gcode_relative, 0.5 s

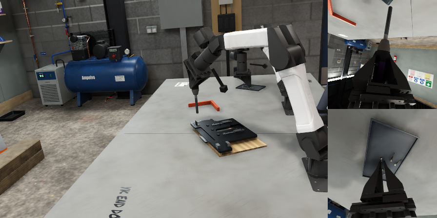R 241 -681 17, 0 0 -100, 0 100 0, 9. L 474 -32 201, 62 -49 -61, 62 79 -1, 30. Camera 276 1222 540, 25 -91 -32, -97 -23 -10

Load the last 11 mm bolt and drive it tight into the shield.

T1 G91 G1 X0.5 Y-0.1 Z-1.5 A0.0 B0.0 C-3.8 S9.4
T2 G91 G1 X0.0 Y0.0 Z0.0 A0.0 B0.0 C0.0 S19.7
